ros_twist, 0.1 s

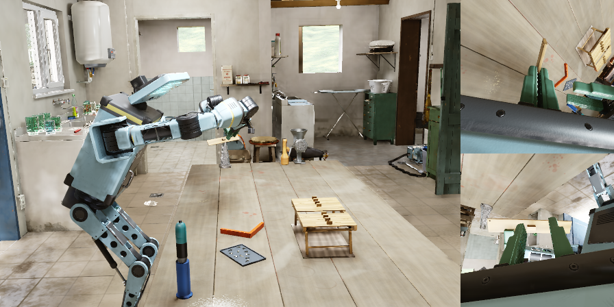R 567 -22 1073, -41 56 -73, -65 -73 -20, 33. L 556 89 1056, 36 -50 -79, 39 -69 61, 3. Base. Camera 609 -2129 1416, -2 98 -20, 100 2 -3

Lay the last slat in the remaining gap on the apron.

right_twist: {linear: {x: -0.020, y: 0.082, z: 0.053}, angular: {x: -0.19, y: 0.69, z: -0.54}}
right_gripper: {position: 0.033}
left_twist: {linear: {x: 0.013, y: -0.035, z: 0.029}, angular: {x: -0.07, y: 0.08, z: 0.19}}
left_gripper: {position: 0.000}
cmd_vel: {linear: {x: 0.000, y: 0.000}, angular: {z: 0.00}}
